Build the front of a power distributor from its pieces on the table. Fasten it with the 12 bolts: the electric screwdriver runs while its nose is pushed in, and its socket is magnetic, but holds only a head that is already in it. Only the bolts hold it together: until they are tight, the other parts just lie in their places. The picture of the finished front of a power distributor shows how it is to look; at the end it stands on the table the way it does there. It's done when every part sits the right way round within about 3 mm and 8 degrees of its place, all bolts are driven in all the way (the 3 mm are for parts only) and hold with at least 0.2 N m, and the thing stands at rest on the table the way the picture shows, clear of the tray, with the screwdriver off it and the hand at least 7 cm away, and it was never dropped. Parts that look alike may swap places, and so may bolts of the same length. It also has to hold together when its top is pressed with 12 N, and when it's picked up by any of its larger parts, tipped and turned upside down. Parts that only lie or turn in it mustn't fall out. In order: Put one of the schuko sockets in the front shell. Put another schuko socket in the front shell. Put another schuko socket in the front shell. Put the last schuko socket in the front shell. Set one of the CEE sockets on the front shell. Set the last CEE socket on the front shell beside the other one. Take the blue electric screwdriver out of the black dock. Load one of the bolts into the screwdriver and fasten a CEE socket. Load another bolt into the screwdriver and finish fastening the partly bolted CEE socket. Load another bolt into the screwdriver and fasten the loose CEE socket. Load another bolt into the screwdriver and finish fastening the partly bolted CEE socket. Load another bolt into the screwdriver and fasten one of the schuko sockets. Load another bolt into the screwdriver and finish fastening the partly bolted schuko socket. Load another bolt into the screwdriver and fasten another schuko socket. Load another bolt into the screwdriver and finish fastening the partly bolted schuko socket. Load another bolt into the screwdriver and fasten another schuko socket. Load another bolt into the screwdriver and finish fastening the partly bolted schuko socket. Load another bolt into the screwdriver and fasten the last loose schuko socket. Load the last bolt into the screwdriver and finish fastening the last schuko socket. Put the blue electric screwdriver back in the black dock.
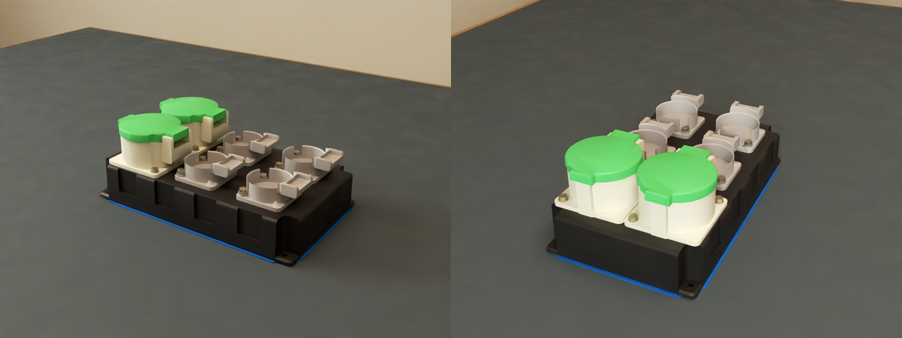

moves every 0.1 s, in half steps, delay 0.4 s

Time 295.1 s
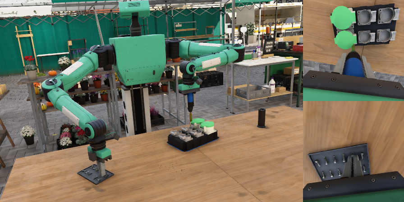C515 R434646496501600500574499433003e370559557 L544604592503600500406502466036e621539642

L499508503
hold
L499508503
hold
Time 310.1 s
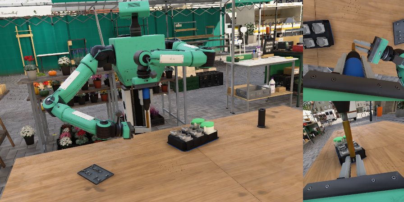C515 R485615543596515525525499403013e357585581 L486581543500600501406500467036e566536591

R436532426458484560500 L559414536e555420529
R436534430461482562500 L563426540e560426538
R434524427463480562500 L573432544
R433526428466478562500 L583450550
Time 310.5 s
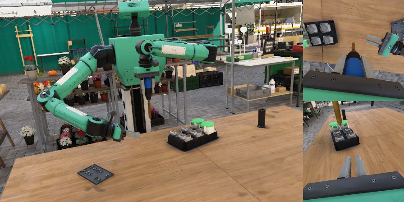C515 R473619533589539524530490405013e354574576 L491568546500600500406500466036e570529592

R431526424467476564500 L590466551501500502500e578478558
R430524422471476564500 L592478550e579466568
R426524424477476561500 L593488552
R432524430482478554500 L592494554
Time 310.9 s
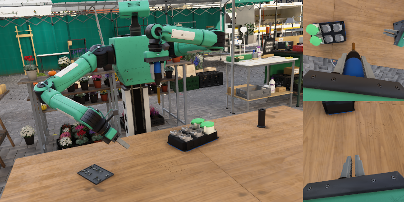C515 R460626517561578517548481414008e357561566 L504552553500600500406500466036e583515600

R451528449489484538500 L590498555e571510575
R475530471494490522500 L590504555
R491526491 L589512554
R498518501 L585526554501500502500
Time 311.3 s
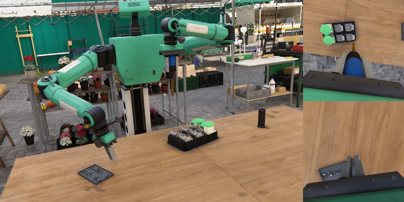C515 R445631500519598505568491428008e366555558 L522548563499600500406499467036e599510613

L577544549
R502502504 L570562544
L561576535e535540567
L550584529
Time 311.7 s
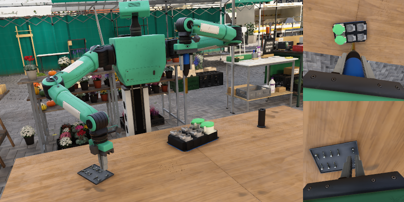C515 R438637492500600500575500434008e373555554 L541549574499600500406499467036e613513630

L542588527
L537588525
L533592523
L528590517
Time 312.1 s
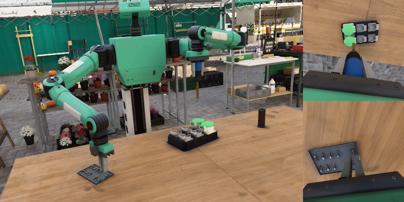C515 R438638492500600500575500434008e373556554 L556562583498600500406498467036e623521646

L517578511
L508564507
L502546504
L499530503
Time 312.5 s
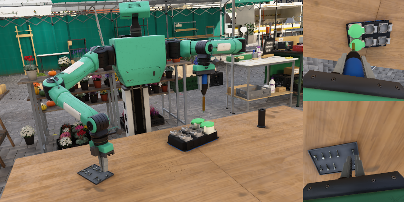C515 R438638492500600500575500434008e373557554 L564581588498600501406498467036e627530656

hold
hold
hold
hold
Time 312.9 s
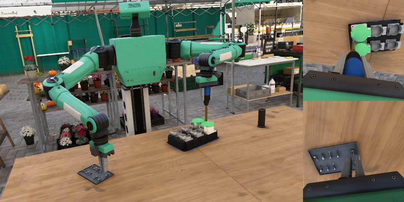C515 R438638492500600500575500434008e373557554 L566596589498600501406498467036e628537659

hold
hold
hold
hold
hold
